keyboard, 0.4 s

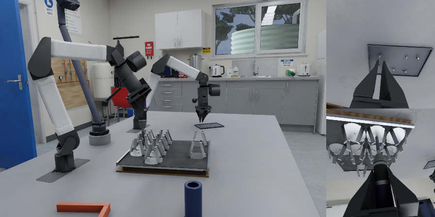R -97 177 941, 53 84 7, -13 0 99, 33. L 213 309 1383, 0 100 -8, 99 1 11, 10. Camera 344, 0 16 99, 100 3 0

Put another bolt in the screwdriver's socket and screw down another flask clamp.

R> a1 f4 x10
